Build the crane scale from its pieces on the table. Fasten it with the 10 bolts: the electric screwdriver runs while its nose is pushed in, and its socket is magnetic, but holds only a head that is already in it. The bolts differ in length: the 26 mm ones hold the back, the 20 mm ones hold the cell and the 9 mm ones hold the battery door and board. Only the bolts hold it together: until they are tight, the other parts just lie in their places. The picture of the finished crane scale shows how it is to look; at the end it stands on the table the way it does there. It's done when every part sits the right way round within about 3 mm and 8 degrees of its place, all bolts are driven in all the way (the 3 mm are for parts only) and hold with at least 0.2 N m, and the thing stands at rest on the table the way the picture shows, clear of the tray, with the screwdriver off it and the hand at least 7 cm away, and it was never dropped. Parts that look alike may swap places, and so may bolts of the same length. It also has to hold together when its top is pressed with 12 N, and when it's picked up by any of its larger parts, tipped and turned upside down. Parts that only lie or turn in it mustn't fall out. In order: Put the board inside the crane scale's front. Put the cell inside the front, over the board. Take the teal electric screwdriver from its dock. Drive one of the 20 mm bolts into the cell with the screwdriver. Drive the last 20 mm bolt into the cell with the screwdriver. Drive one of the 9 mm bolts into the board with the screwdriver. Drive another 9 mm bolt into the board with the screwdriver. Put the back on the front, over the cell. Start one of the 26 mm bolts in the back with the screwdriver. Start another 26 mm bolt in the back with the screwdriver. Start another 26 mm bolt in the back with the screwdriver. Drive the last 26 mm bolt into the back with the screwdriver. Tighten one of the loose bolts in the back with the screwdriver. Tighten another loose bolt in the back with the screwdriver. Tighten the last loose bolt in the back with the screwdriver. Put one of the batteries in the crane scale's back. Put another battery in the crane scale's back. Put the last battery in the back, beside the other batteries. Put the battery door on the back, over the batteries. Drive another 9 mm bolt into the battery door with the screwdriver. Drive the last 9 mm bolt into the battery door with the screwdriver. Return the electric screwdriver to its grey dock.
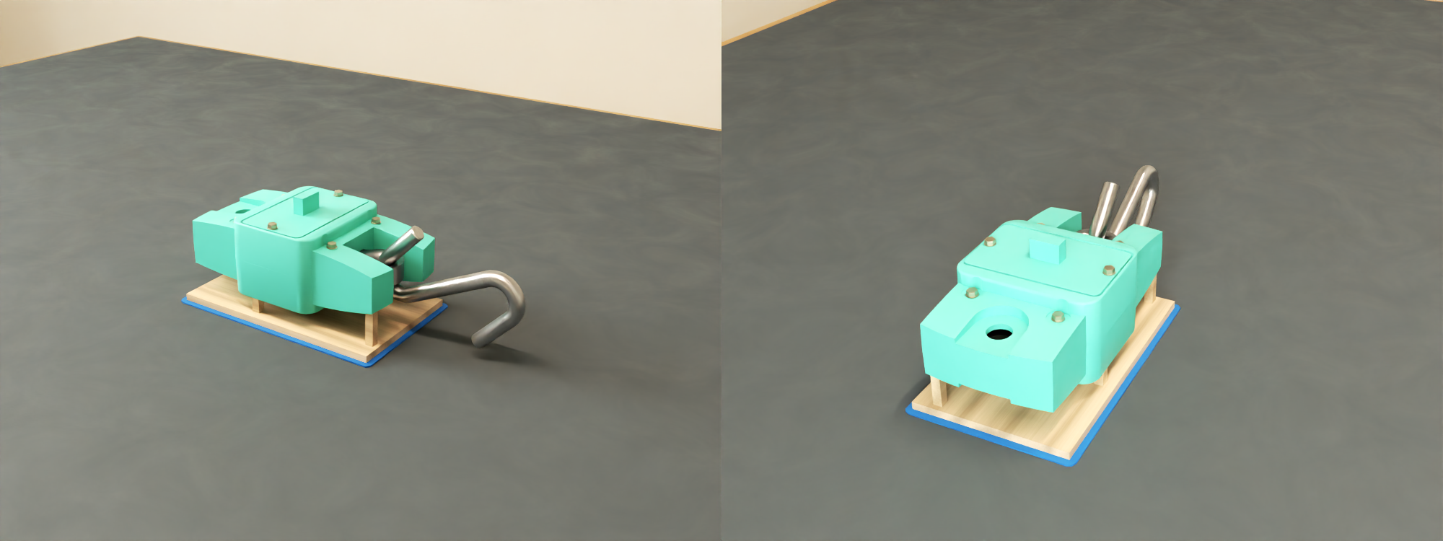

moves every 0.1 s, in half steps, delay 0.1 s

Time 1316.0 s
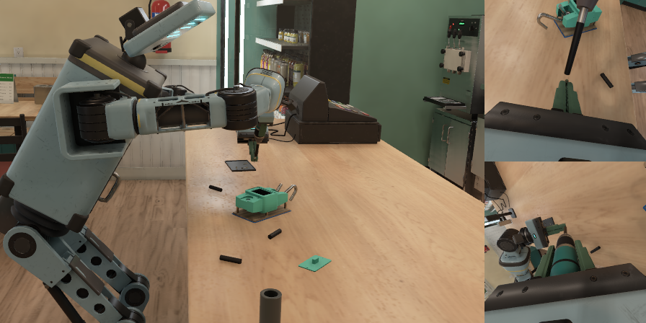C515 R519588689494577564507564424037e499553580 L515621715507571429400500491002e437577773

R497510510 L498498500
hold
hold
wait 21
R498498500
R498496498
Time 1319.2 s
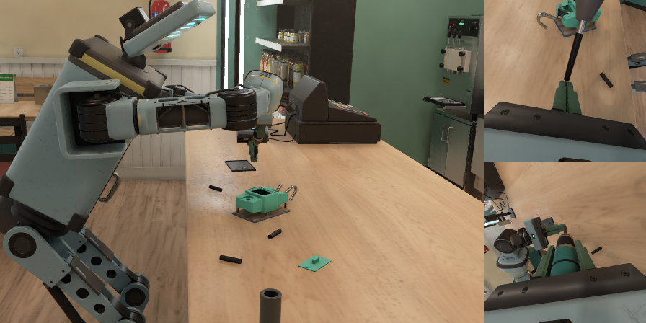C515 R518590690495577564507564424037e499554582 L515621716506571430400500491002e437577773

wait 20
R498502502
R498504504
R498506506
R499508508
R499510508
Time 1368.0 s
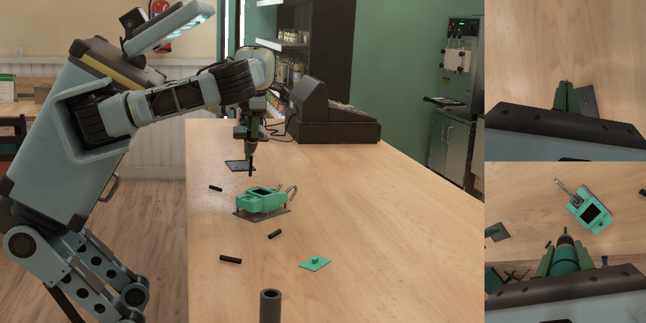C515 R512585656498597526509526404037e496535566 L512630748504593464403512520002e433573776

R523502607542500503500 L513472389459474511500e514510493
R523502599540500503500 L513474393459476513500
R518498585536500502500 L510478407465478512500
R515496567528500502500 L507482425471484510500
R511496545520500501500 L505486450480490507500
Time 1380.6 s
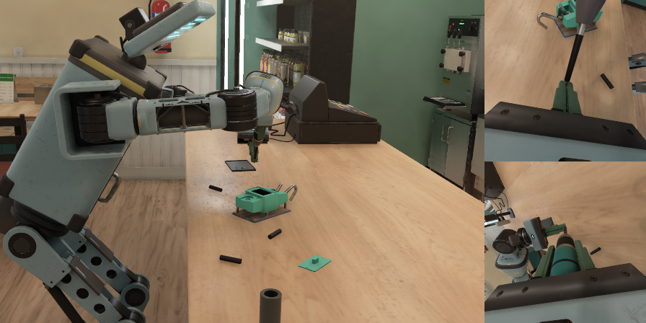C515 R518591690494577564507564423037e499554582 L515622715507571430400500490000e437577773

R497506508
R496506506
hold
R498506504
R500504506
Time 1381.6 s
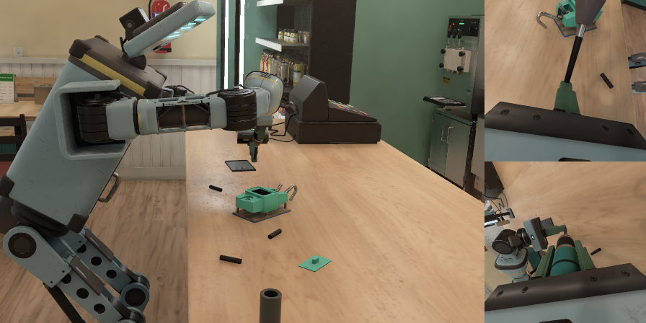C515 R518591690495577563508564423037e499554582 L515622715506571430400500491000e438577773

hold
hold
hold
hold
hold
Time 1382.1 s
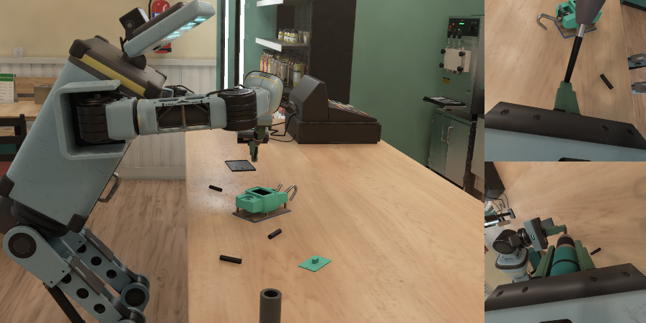C515 R518591690495577564507564423037e499554581 L515621714506571430400500491000e438577773

hold
hold
hold
hold
hold
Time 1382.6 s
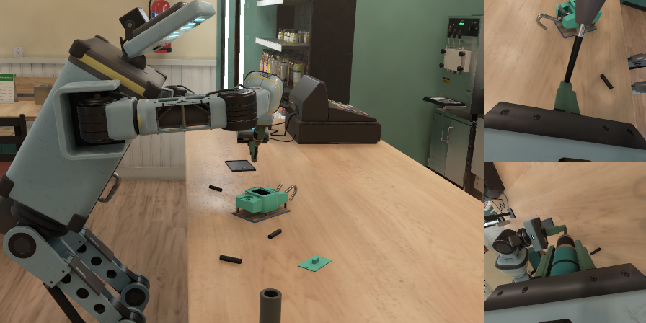C515 R518591690495577564507564423037e499554581 L515621714507571430400500491000e437577773

hold
hold
hold
hold
hold
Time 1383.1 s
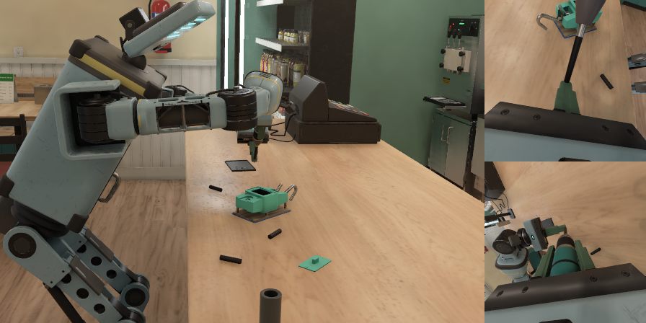C515 R518591690495577564508564423037e499554581 L515621714507571430400500491000e437577773

hold
hold
hold
hold
hold
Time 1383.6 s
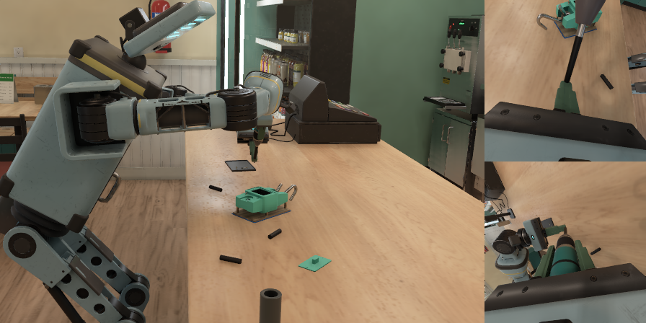C515 R518591690495577564508564423037e499554581 L515621714507571430400500491000e437577773

hold
hold
hold
hold
hold
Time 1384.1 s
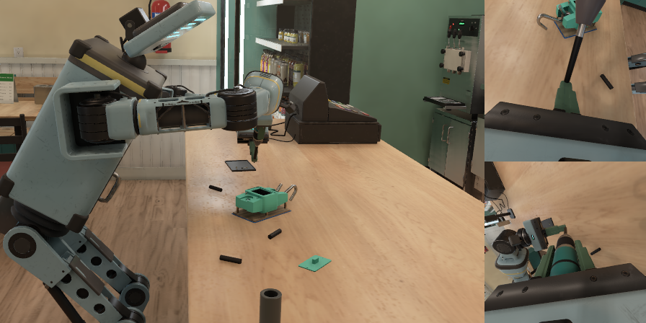C515 R518591690495577564508564423037e499554581 L515621714507571429400500490000e437577773

hold
hold
hold
hold
hold
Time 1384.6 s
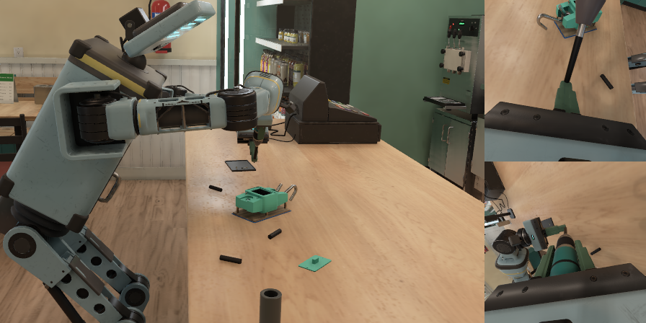C515 R518591690495577564508564423037e499554581 L515621714507571430400500491000e437577773

hold
hold
hold
hold
hold
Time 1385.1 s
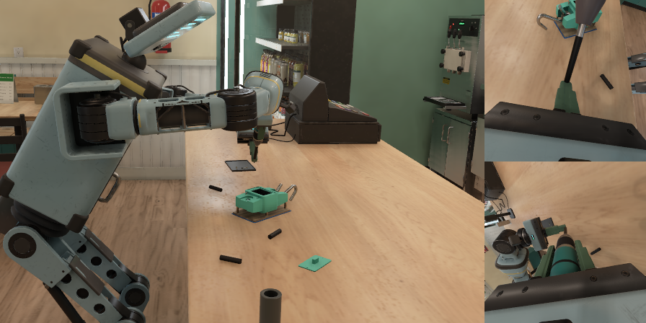C515 R518591690495577564508564423037e499554581 L515621714507571430400500491000e437577773

hold
hold
hold
hold
hold
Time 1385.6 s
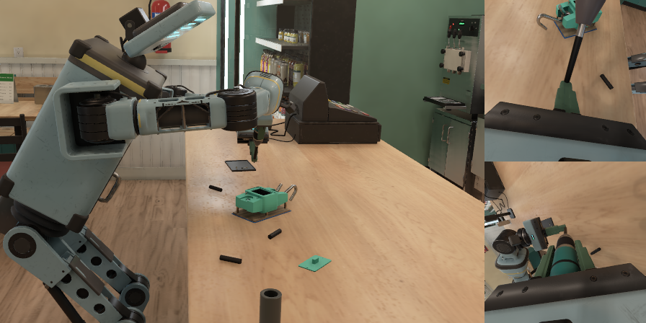C515 R518591690495577564507564423037e499554581 L515621714507571430400500491000e437577773

L500502498498498500514
L500502498498498500510
L500500500500500500500
hold
hold
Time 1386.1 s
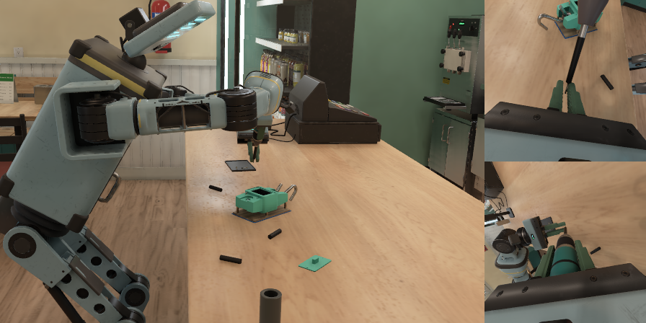C515 R518591690494577563508564423037e499554581 L516622714507570429401500490010e437577773

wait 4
L498498500
L498496502
R502496498 L498490506
R502494494 L499484514500500498500
R501490490 L497482520500502498500
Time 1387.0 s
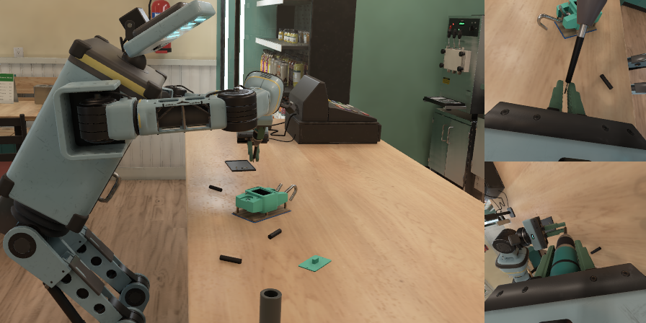C515 R518591690494576564507564424037e499554581 L515621715507570429401500490010e437577773

R501484482496500498500 L496484524504508494500
R505480462484502499500 L494490528509518483500
R508478437472502498500 L492498531514530471500
R508474413458500497500 L490510529517546461500
R507470395446500496500 L488518529521556456500
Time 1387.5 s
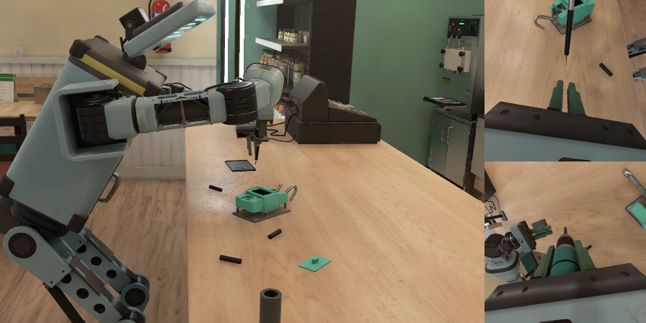C515 R519586679496586550508550414037e498545578 L514618723507575434402517509010e434575775

R509468391441500494500 L486518531523560454500
R507470397443500494500 L486516533525562456500
R507480419456500495500e484454505 L486518533525564458500
R506492445472502498500 L488520533523566460500
R506502472484500499500 L488520533524570464500
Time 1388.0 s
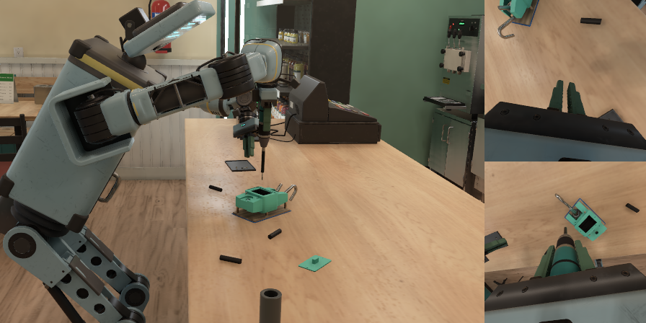C515 R521580655501600508509508401037e495532578 L511622730506585447433543561010e432575775

R503508490 L488520531522570466500e494492502
R500506498 L486520531522570468500
L486518531522572470500
R500500500 L486520529522574474500
L488520531522574476500
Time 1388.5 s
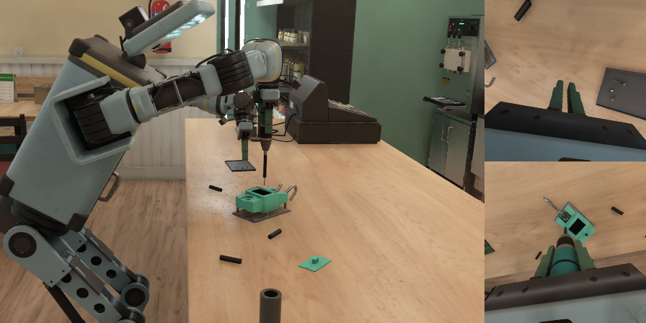C515 R522582651501600501509501400037e495531578 L507628739503593463501537593010e430574776

L488520531523574480500
L488518531521576483500
L488518533521576485500
L486518535521576489500
L486516533520576493500
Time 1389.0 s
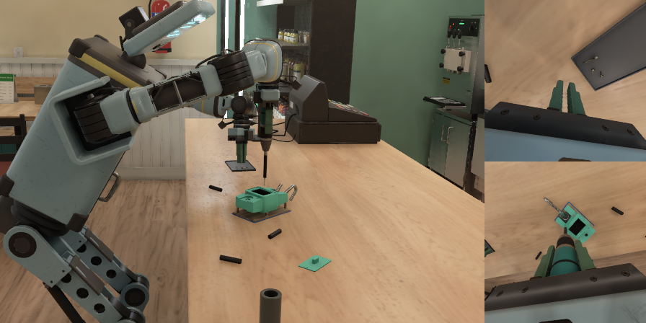C515 R522582651501600501509501400037e495531578 L504633748501598482568512572010e428574777

L488516529520574495500e496492502
L490514525516564495500
L491510521512550497500
L495506514508532499500
L497504508506518502500
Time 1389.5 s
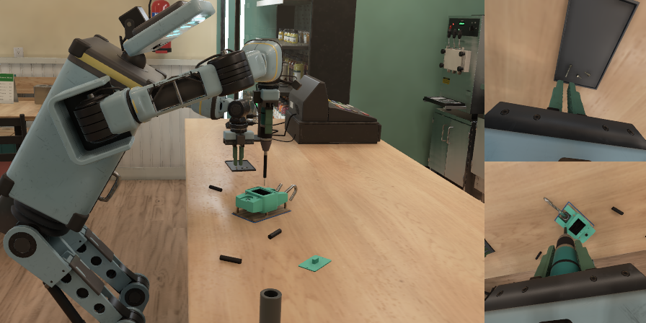C515 R522582651501600501509501400037e495531578 L501637755500600497598501518010e427573777

L498502504
L500500500500502500500
hold
hold
hold
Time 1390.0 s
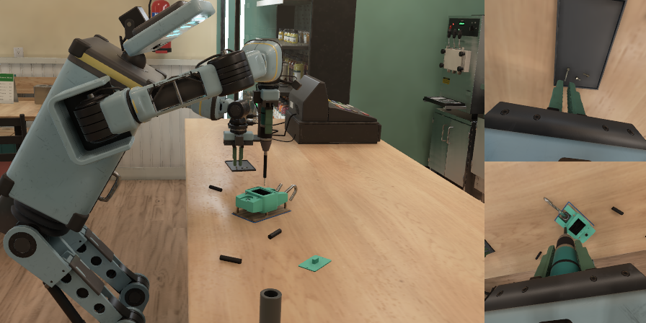C515 R522582651501600501509501400037e495531578 L500638756499600500600501510010e427573777

hold
hold
hold
hold
hold
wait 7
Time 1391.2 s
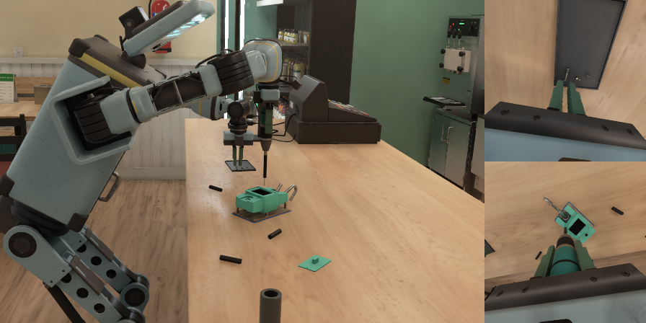C515 R522582651501600501509501400037e495531578 L500638756499600500599501510010e427573777

hold
hold
hold
hold
hold
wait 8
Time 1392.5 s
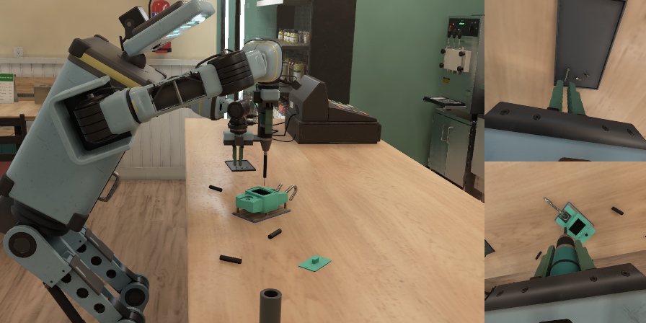C515 R522582651501600501509501400037e495531578 L500638756499600500599501510010e427573777

hold
hold
hold
hold
hold
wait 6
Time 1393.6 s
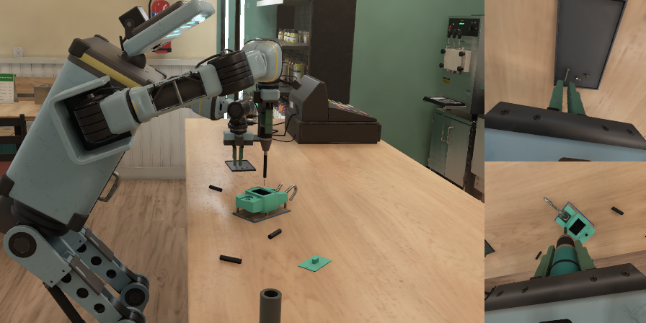C515 R522582651501600501509501400037e495531578 L500638756499600500599501510010e427573777

hold
hold
hold
hold
hold
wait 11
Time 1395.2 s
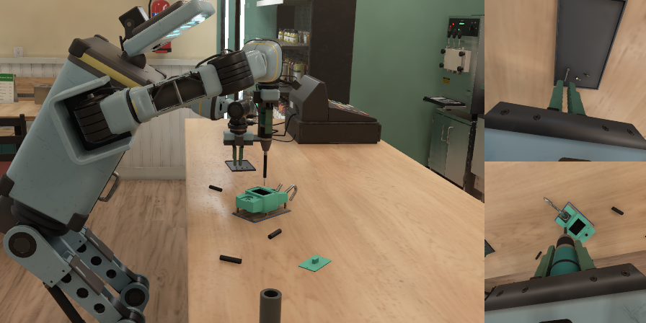C515 R522582651501600501509501400037e495531578 L500638756499600500599501510010e427573777

hold
hold
hold
hold
hold
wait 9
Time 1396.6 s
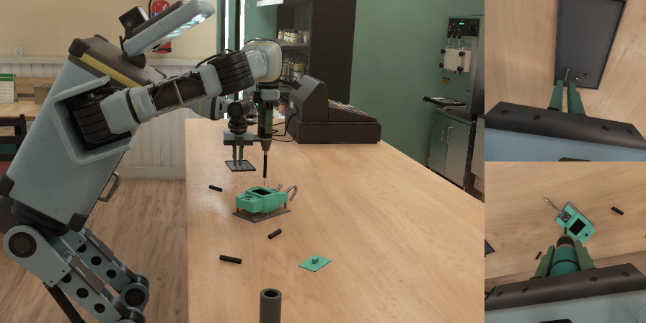C515 R522582651501600501509501400037e495531578 L500638756499600500599501510010e427573777

hold
hold
hold
hold
hold
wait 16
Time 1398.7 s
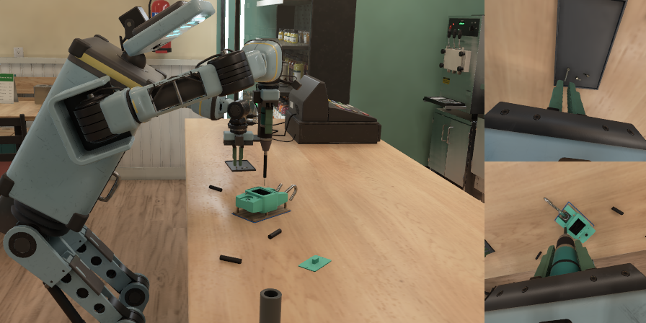C515 R522582651501600501509501400037e495531578 L500638756499600500599501510010e427573777

hold
hold
hold
hold
hold
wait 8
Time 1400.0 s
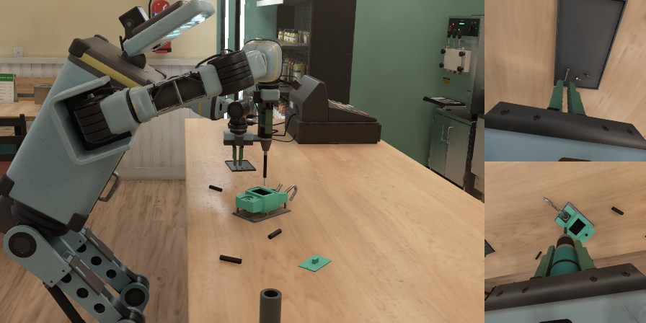C515 R522582651501600501509501400037e495531578 L500638756499600500599501510010e427573777

hold
hold
hold
hold
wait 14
R500502500
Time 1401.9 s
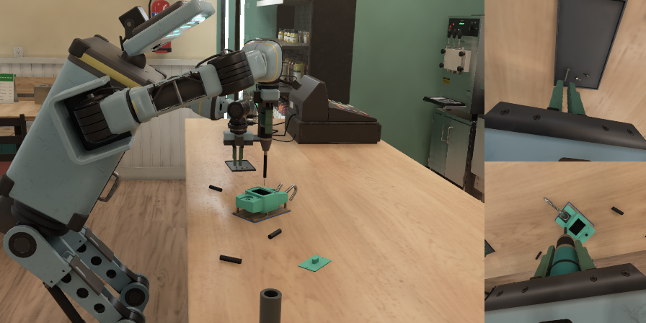C515 R522582651501600501509501400037e495531578 L500638756499600500599501510010e427573777

R498506502
R498508502
R500508502
R500508500
R500506500
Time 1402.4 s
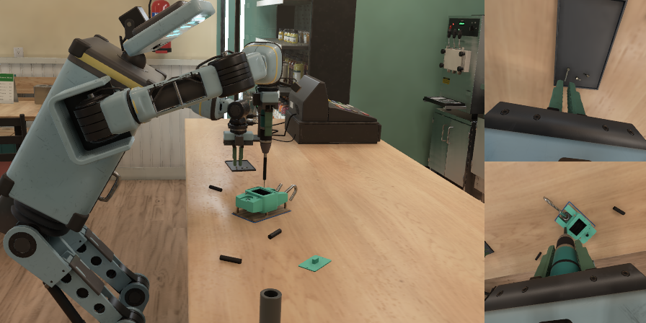C515 R522584651501600501509501400037e495533578 L500638756499600500599501510010e427573777

R500502500
R500502502
hold
R500504500
hold
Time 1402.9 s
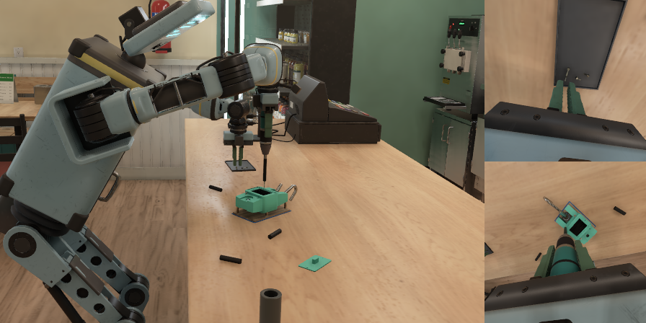C515 R522585652501600501509501400037e495533579 L500637756499600500599501510010e427573777

hold
R500502500
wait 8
R500498500
R502492498
hold
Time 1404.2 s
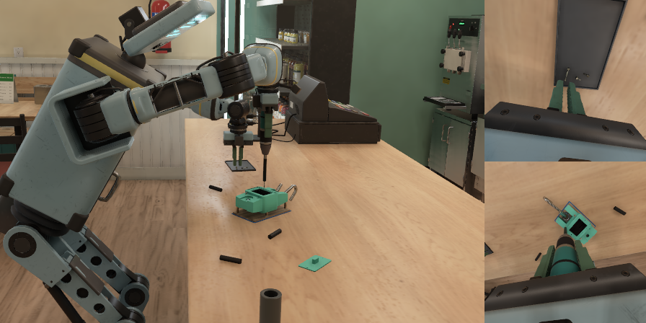C515 R522585651501600501509501400037e495533579 L500637756499600500599501510010e427573777

hold
hold
R500500500
R500502500
R500502498
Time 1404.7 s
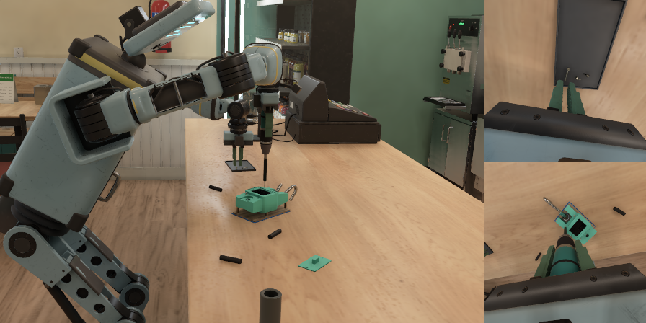C515 R522585651501600501509501400037e495533578 L500637756499600500599501510010e427573777

R500500498
hold
hold
hold
hold
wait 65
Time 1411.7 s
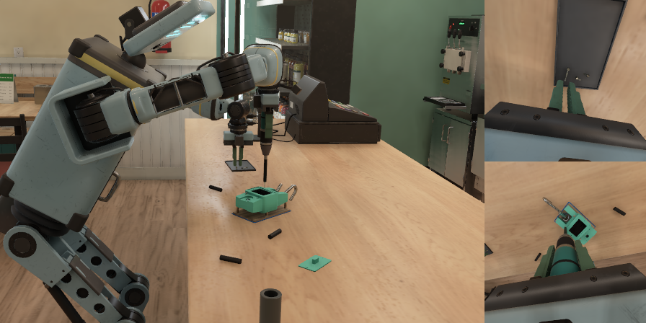C515 R522585651501600501509501400037e496533578 L500638756499600500599501510010e427573777

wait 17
R500502500 L498502504
R500506502 L497504510502502498500
R500512502 L497510516502504498500
R498514500 L497514518500504500500
R498514500 L497516514
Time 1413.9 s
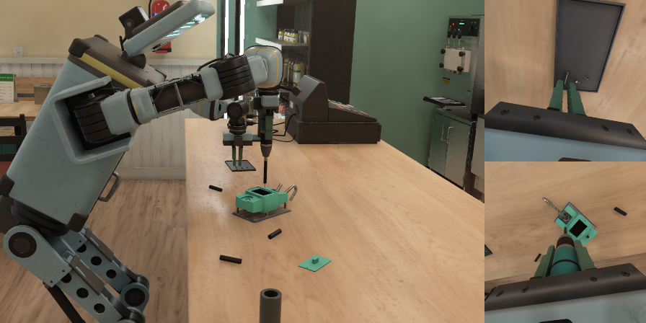C515 R522588651501600501509501400037e496535578 L500639759500600500600500508010e426573778

R498510502 L499514508500502498500
R498508500 L498512504
R498506500 L498510502500500500500
R498508500
R500508502
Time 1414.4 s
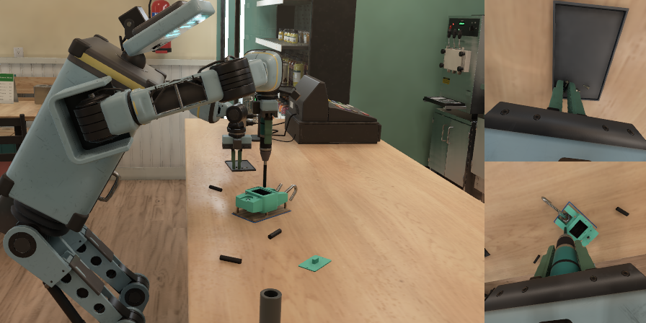C515 R522590651501600501509501400037e496535578 L499642761501600500600499507010e425573778

hold
L500504500500500500496
R500506500
L502504500500500500497
hold
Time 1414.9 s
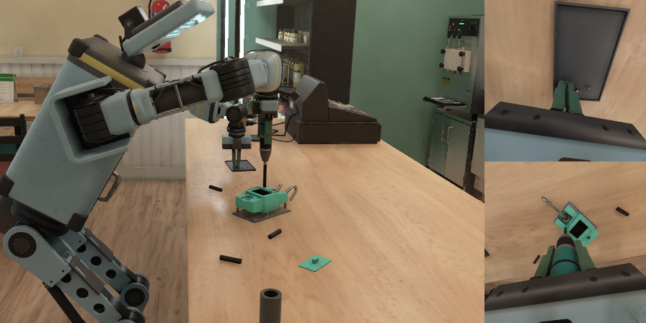C515 R522590651502600501509500400037e496535578 L499642761500600500600500507003e425573778

hold
L502504500500500500497
hold
hold
R502506502
